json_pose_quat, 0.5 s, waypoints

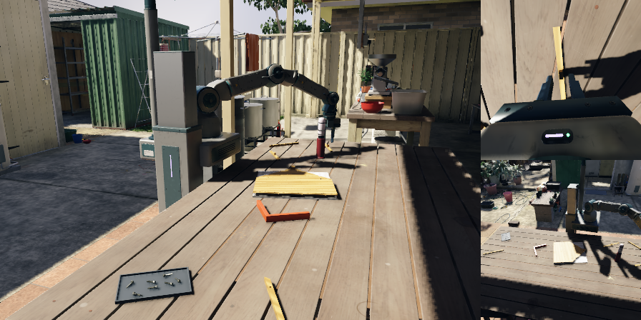R 601 -441 41, 0 0 -100, 40 -92 0, 31. Base. Camera -1369 -845 451, 88 41 -25, 42 -91 -1
{"arm": {"position": [0.601, -0.441, 0.041], "rotation": [0.000, 0.979, 0.203, -0.001], "gripper": 0.031}, "base": [0.000, 0.000, 0.000]}

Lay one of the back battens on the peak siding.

{"arm": {"position": [0.602, -0.442, 0.018], "rotation": [0.001, 0.979, 0.203, 0.000]}}
